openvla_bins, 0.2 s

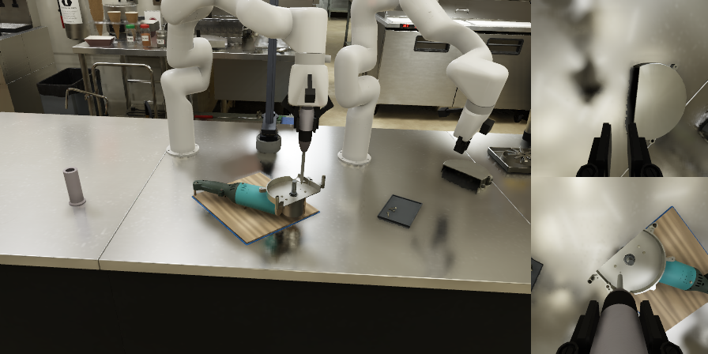R 108 -144 1074, -3 95 31, -100 -4 4, 38. L 638 -105 1310, 3 68 73, 72 -52 46, 15. Camera 674, 3 -88 -48

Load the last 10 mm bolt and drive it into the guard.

128 128 128 128 128 128 0 150 120 140 123 149 114 43
